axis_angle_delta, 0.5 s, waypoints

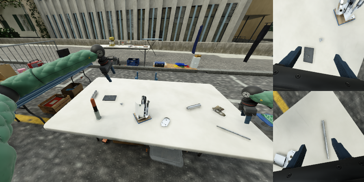R 682 -693 152, -13 -28 -95, -92 39 0, 70. L 794 303 361, 27 -21 -94, -96 0 -27, 90. Base. Camera 150 11 677, 82 12 -56, 14 -99 0

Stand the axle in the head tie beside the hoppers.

right position: -2.2 0.7 -13.7; rotation: 0.88 -0.43 -0.20 18.2; gripper: 3.6
left position: 0.0 0.0 0.0
base: 0.0 0.0 0.0
